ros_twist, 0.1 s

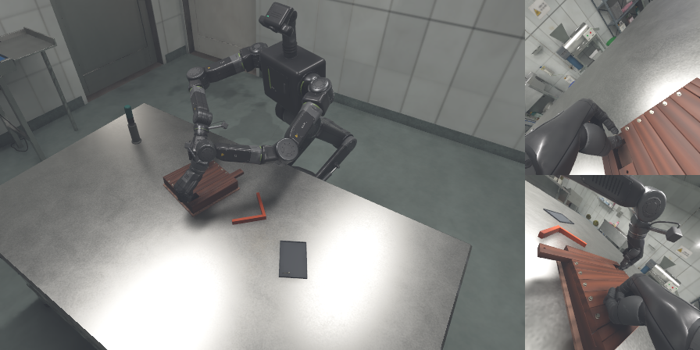R 572 75 36, 22 28 -93, 60 71 36, 0, tips 34 68 98, 21 43 63, 5 40 64, -10 38 59, -22 37 55. L 720 220 56, 0 0 -100, -100 -9 0, 0, tips 16 -37 125, 17 -53 125, 7 -45 69, -10 -42 62, -22 -41 56. Base. Camera 1042 1152 1059, -43 -59 -68, -81 59 1

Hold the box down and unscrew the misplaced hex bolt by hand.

right_twist: {linear: {x: 0.000, y: 0.000, z: 0.000}, angular: {x: 0.00, y: 0.00, z: 0.00}}
right_gripper: {position: 0.000}
right_thumb: {thumb_x: 0.000, thumb_y: 0.000, thumb_z: 0.000}
right_index: {index_x: 0.000, index_y: 0.000, index_z: 0.000}
right_middle: {middle_x: 0.000, middle_y: 0.000, middle_z: 0.000}
right_ring: {ring_x: 0.000, ring_y: 0.000, ring_z: 0.000}
right_little: {little_x: 0.000, little_y: 0.000, little_z: 0.000}
left_twist: {linear: {x: 0.000, y: 0.000, z: 0.000}, angular: {x: 0.00, y: 0.00, z: 0.00}}
left_gripper: {position: 0.000}
left_thumb: {thumb_x: -0.038, thumb_y: 0.114, thumb_z: 0.021}
left_index: {index_x: -0.027, index_y: -0.103, index_z: 0.030}
left_middle: {middle_x: 0.000, middle_y: 0.000, middle_z: 0.000}
left_ring: {ring_x: 0.000, ring_y: 0.000, ring_z: 0.000}
left_little: {little_x: 0.000, little_y: 0.000, little_z: 0.000}
cmd_vel: {linear: {x: 0.000, y: 0.000}, angular: {z: 0.00}}
